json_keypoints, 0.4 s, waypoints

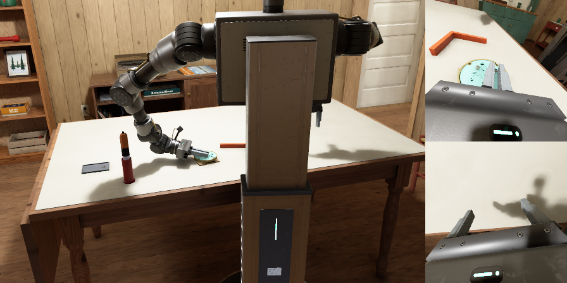R 427 -219 883, 0 0 -100, 37 -93 0, 103. L 335 237 797, -11 -97 -22, -99 12 -1, 8. Base. Camera -1201 170 1509, 92 2 -39, 1 -100 -3
{"right": {"points": [427.2, -218.8, 1002.6, 404.3, -161.5, 882.8, 449.4, -275.5, 882.4]}, "left": {"points": [348.3, 353.1, 823.9, 320.7, 238.5, 797.4, 348.9, 235.2, 797.6]}, "base": [0.0, 0.0, 0.000]}

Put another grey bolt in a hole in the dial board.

{"right": {"points": [427.1, -219.6, 1002.7, 404.4, -162.2, 882.9, 449.0, -276.4, 882.5]}, "left": {"points": [348.2, 353.1, 822.0, 313.1, 239.4, 795.4, 356.2, 234.3, 795.7]}, "base": [0.0, 0.0, -0.001]}
